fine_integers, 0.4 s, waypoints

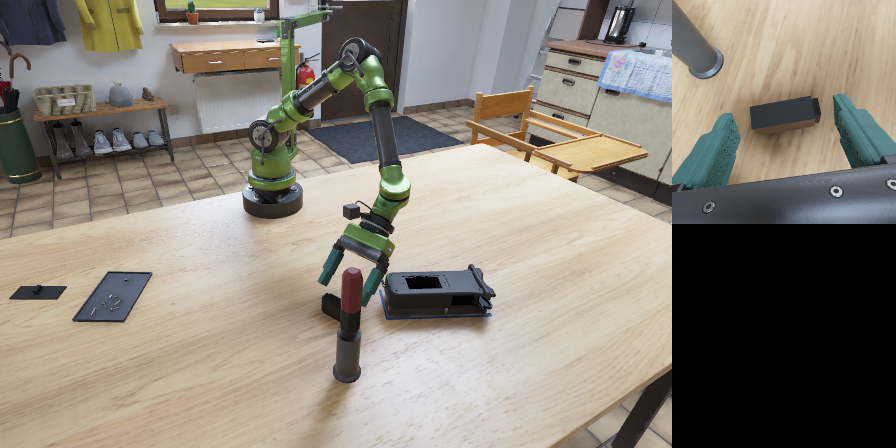R 306 -365 55, -27 -66 -70, -92 38 0, 84. Camera 453 -982 584, -22 83 -52, 96 28 3
30590,-36469,5542,13490,-20135,5574,8359

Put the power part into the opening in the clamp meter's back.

30378,-37021,2910,13584,-20084,5615,8359
